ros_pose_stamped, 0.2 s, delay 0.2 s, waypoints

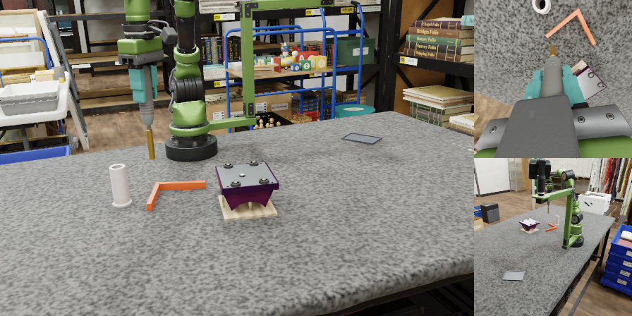R 367 -173 278, -2 -1 -100, -71 71 0, 31. Camera 1345 -289 467, -89 29 -34, 33 94 -4
pose: {position: {x: 0.3666, y: -0.1727, z: 0.2779}, orientation: {x: 0.382, y: -0.924, z: 0.003, w: 0.013}}
gripper: {position: 0.0310}

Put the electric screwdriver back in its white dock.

pose: {position: {x: 0.3156, y: -0.2356, z: 0.2759}, orientation: {x: 0.382, y: -0.924, z: 0.003, w: 0.014}}
gripper: {position: 0.0000}
